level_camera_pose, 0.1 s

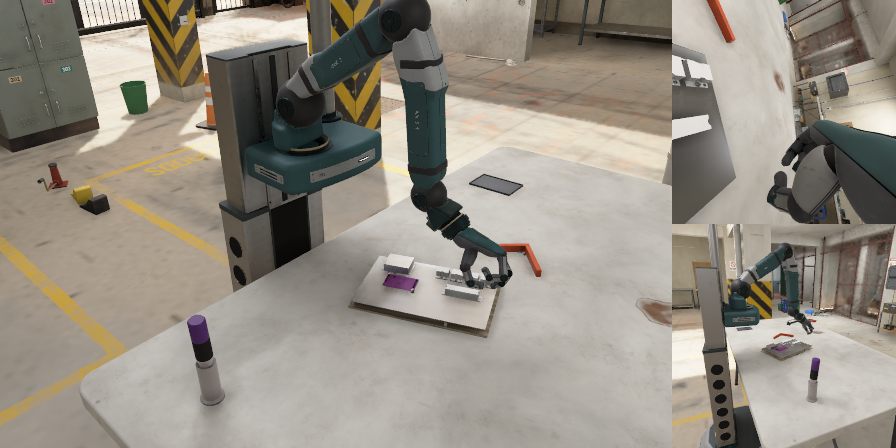R 288 703 977, 0 86 -50, 99 -6 -10, 4, tips 18 33 106, 18 60 108, 6 43 74. Base. Camera 815, -2 48 88, 100 4 0
R572676494500586450599494490004t500500500i500500500m500500500 B500500500

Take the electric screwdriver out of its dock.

R563673485494582443599500490004
